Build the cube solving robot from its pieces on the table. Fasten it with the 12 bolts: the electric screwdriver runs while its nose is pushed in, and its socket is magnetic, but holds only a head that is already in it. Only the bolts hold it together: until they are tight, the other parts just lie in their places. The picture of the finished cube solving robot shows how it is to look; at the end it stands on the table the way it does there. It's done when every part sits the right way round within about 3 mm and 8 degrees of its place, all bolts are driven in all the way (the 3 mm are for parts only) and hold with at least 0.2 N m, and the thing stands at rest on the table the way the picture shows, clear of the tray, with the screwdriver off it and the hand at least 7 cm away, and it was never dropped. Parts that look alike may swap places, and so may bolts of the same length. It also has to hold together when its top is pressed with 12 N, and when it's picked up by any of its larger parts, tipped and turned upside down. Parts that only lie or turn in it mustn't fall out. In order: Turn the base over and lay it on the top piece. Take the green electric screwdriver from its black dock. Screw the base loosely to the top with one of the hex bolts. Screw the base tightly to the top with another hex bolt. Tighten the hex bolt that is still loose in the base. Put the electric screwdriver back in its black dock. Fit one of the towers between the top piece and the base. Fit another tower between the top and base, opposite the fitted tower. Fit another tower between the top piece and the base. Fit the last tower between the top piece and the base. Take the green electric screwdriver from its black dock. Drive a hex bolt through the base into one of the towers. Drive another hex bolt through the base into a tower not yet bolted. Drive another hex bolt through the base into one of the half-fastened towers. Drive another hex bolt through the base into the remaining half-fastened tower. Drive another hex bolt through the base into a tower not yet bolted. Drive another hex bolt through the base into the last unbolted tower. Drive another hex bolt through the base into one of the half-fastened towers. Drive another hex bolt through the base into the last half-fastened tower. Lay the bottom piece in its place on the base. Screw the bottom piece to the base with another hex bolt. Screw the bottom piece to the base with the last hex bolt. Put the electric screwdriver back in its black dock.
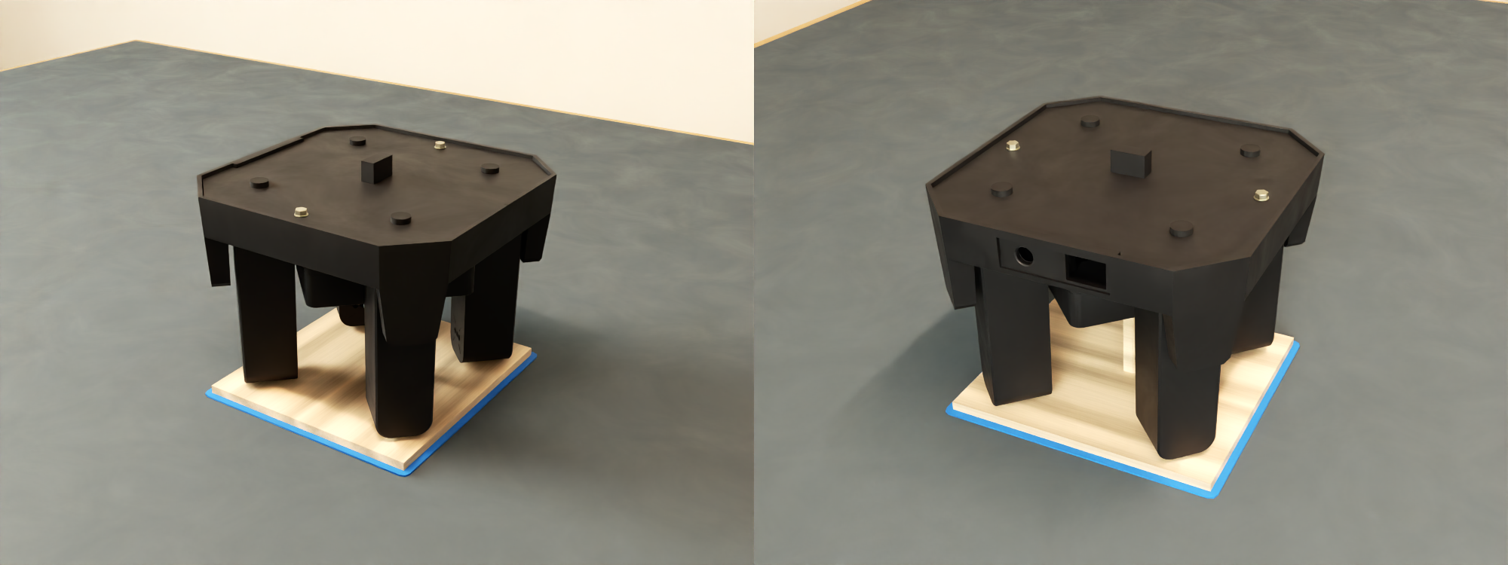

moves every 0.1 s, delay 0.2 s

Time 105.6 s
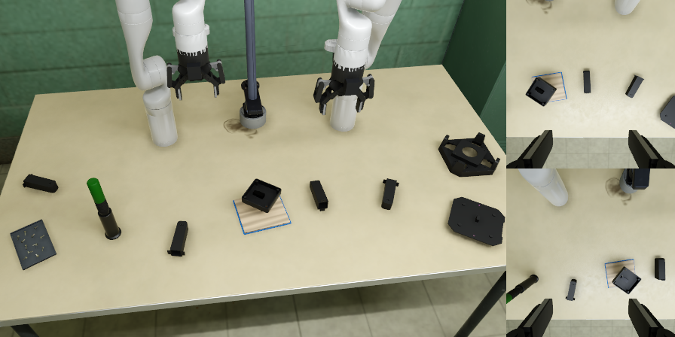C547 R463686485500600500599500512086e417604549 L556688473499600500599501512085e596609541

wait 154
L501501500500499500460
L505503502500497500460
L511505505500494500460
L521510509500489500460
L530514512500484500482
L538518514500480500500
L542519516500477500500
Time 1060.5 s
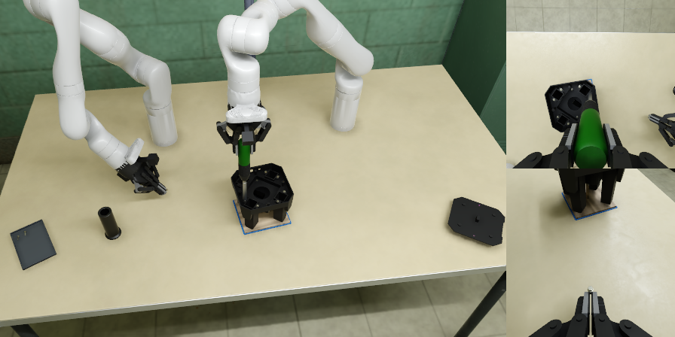C547 R431765472563578495492500400002e382626496 L494701452499600498401499488031e520636526

R506503502500495497500
R502501501
hold
hold
hold
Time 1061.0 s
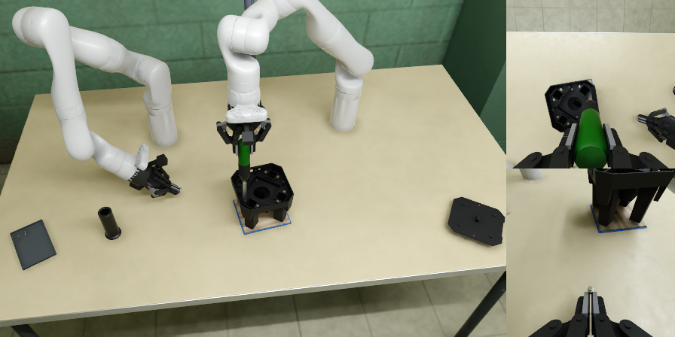C547 R439769476570571509512500401002e377635486 L494701452499600498401499488031e520636526

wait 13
L499500501
hold
hold
hold
hold
hold
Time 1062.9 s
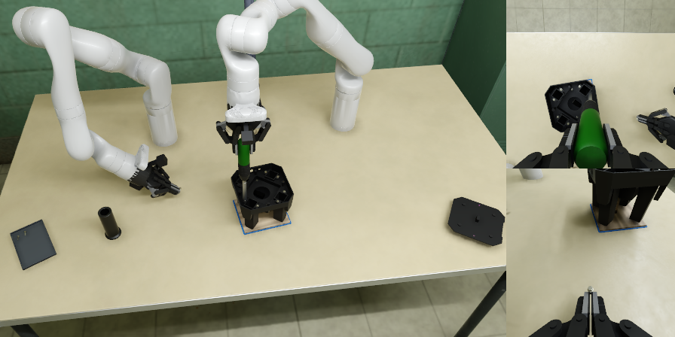C547 R439769476570571508512500401002e377635486 L494701452499600498401499488031e520636526

L500501500
hold
hold
hold
hold
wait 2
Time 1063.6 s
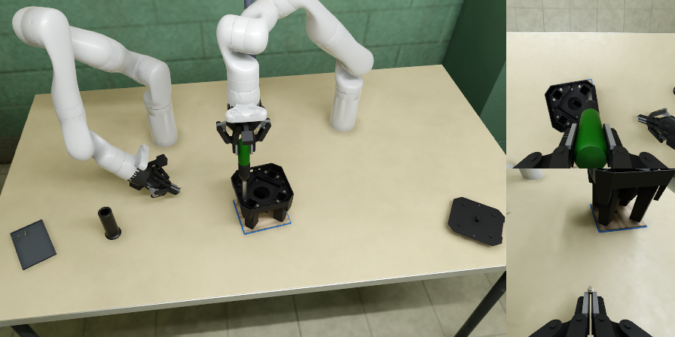C547 R439769476570571508512500401002e377635486 L494701452499600498401499488031e520636526

hold
hold
hold
hold
L500501499
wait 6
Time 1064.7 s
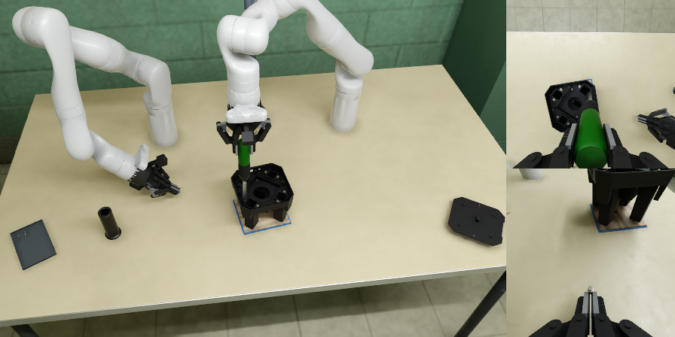C547 R439769476570571508512500401002e377635486 L494701452499600498401499488031e520636526

hold
hold
hold
hold
L500501500
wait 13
L499500500
hold
hold
hold
hold
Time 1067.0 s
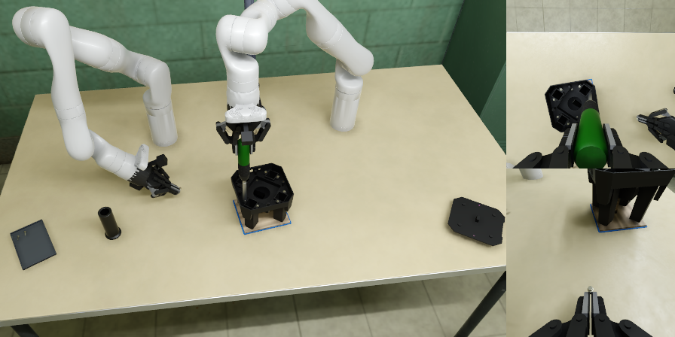C547 R439769476570571508512500401002e377635486 L494701452499600498401499488031e520636526

L500500500
L501500501
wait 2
L500500499
L500500498
L500500498
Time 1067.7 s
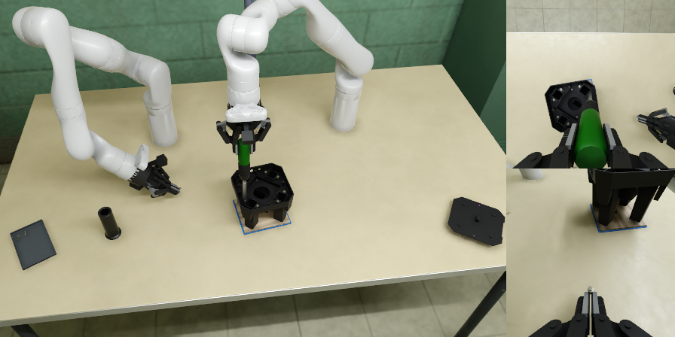C547 R439769476570571508512500401002e377635486 L494701452499600498401499488031e520635527

L500500499
hold
L500501501
hold
hold
hold
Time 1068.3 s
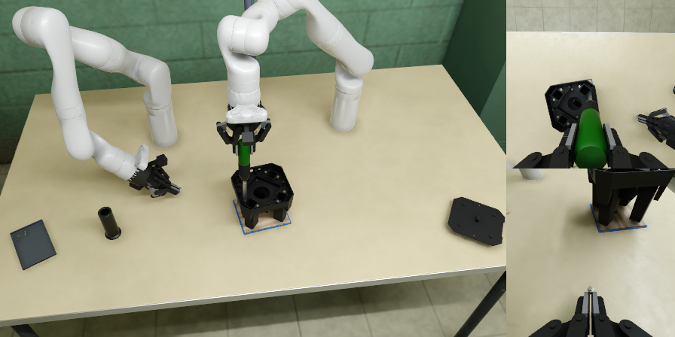C547 R439769476570571508512500401002e377635486 L494701452499600499401499488031e521636525

hold
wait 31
L499500499
hold
L499500499
L499500500
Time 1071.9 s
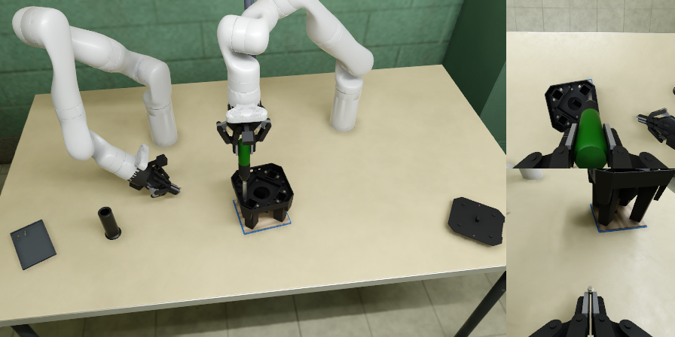C547 R439769476570571508512500401002e377635486 L494701452499600498401499488031e520636526

hold
hold
L500500501
hold
L500500501
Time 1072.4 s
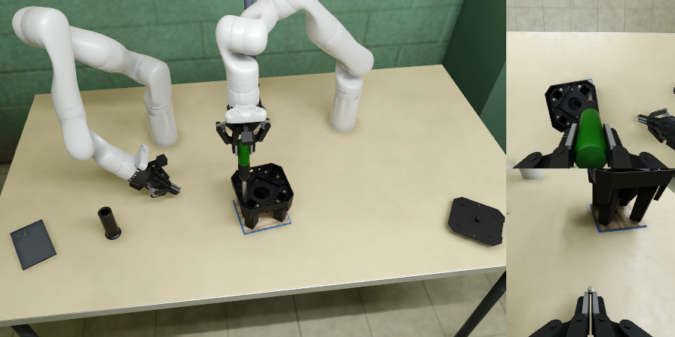C547 R439769476570571508512500401002e377635486 L494701452499600499401499488031e520636525

L500500500
L500501498
L500501497
hold
hold
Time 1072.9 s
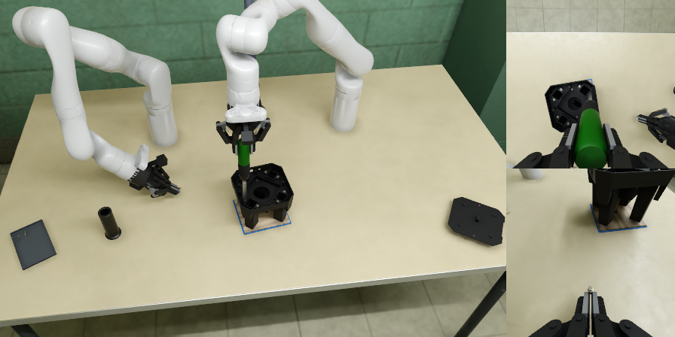C547 R439769476570571508512500401002e377635486 L494701452499600498401499488031e520636525

L499501500
hold
hold
L500501500
hold
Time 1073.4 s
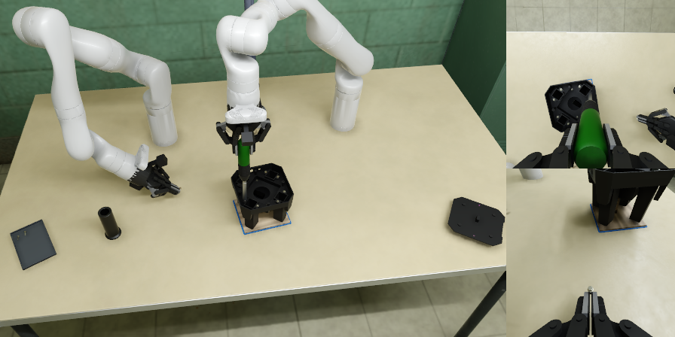C547 R439769476570571508512500401002e377635486 L494701452499600499401499488031e520636525

hold
hold
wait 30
L500502500
L500503500
L500504500
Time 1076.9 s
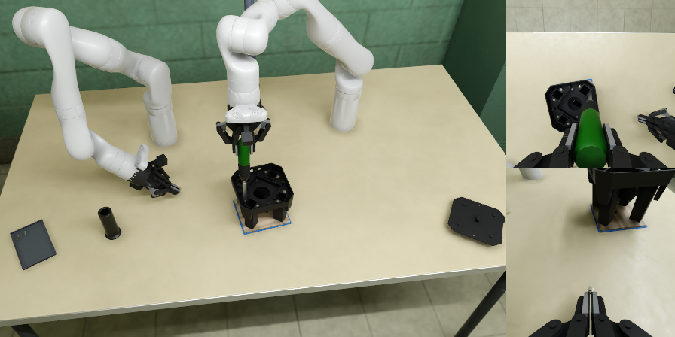C547 R439769476570571508512500401002e377635486 L494701452499600499401499488031e520636525

L499505500
hold
L500504500
hold
hold
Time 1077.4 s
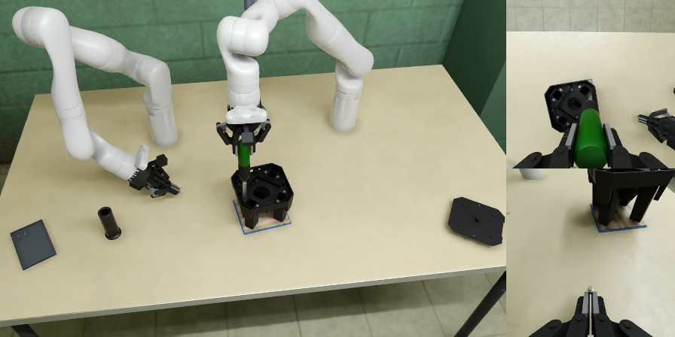C547 R439769476570571508512500401002e377635486 L494701452499600499401499488031e520636525

L500504499
hold
hold
L500504500
hold
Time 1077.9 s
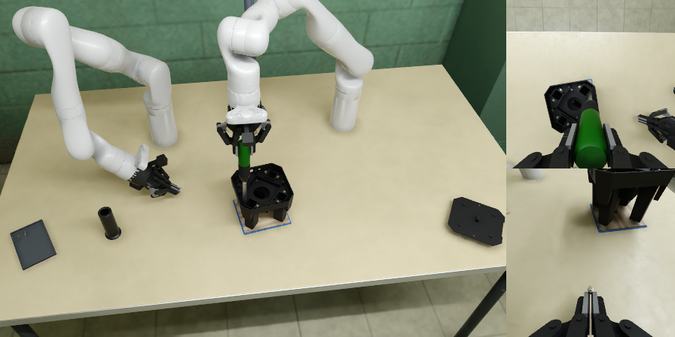C547 R439769476570571508512500401002e377635486 L494702452499600499401499488031e520636526

hold
hold
hold
hold
L500502500
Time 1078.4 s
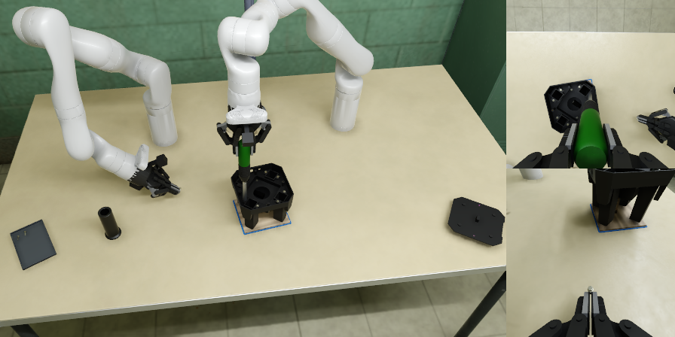C547 R439769476570571508512500401002e377635486 L494702452499600498401498488031e520636526

L500500500
L500499500
hold
hold
hold
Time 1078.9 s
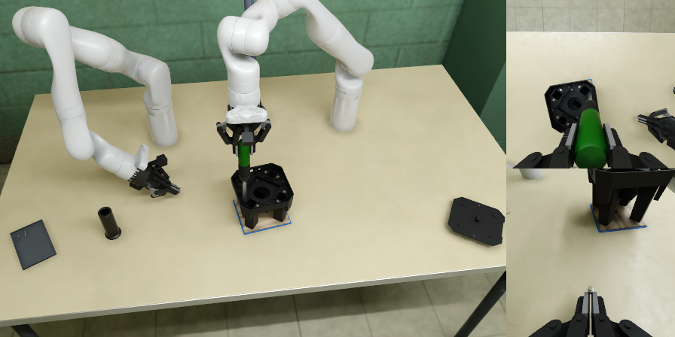C547 R439769476570571508512500401002e377635486 L494701452499600498401499488031e520636526

hold
hold
hold
hold
hold
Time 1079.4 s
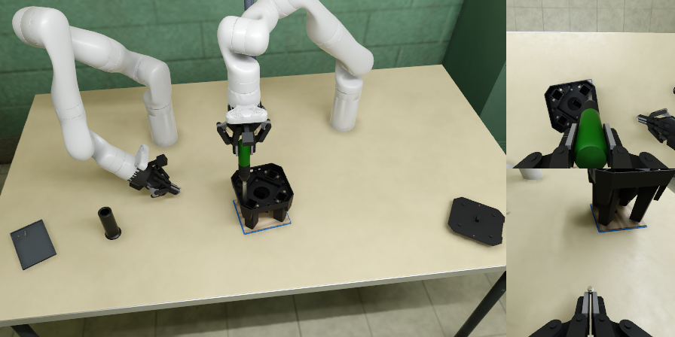C547 R439769476570571508512500401002e377635486 L494701452499600498401499488031e521636526

hold
hold
hold
hold
hold
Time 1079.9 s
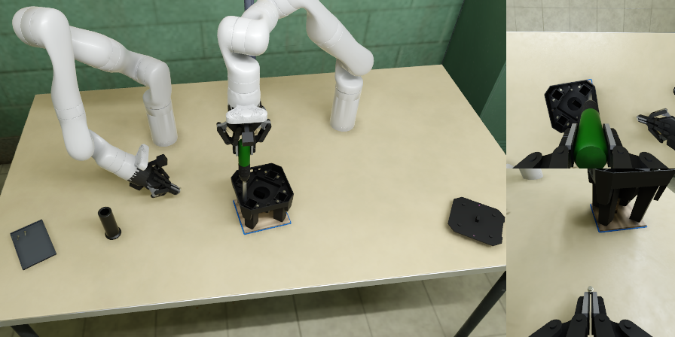C547 R439769476570571508512500401002e377635486 L494701452499600498401498488031e520636526

hold
hold
hold
hold
hold
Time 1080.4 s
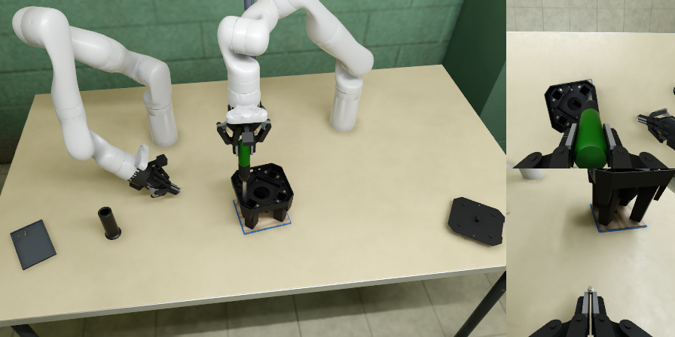C547 R439769476570571508512500401002e377635486 L494701452499600498401498488031e520636526

L500501500
L500503500
L500504500
L500505500
hold
